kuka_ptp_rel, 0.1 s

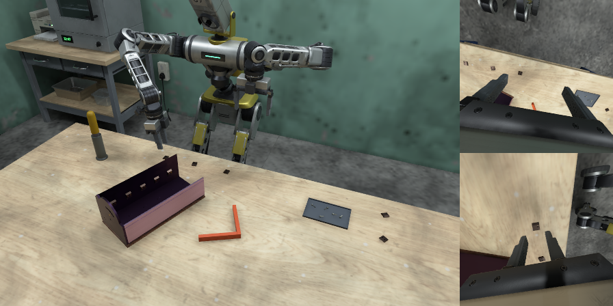R joints 111 14 -130 83 -56 55 134, 493 -57 72, 0 14 -99, -99 -11 -1, 36. L joints 123 61 -103 106 -71 101 -135, 400 288 254, 0 0 -100, 0 100 0, 110. Torso joints 324. Base. Camera 1440 625 824, -76 -31 -58, -38 92 1

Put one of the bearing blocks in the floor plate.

R: PTP_REL {A1 -0.91, A2 0.27, A3 0.60, A4 -0.07, A5 -1.28, A6 -0.05, A7 1.27}
L: PTP_REL {A1 0.13, A2 0.00, A3 0.07, A4 -0.12, A5 0.11, A6 0.17, A7 -0.06}
SET_torso({t1 -1.4})
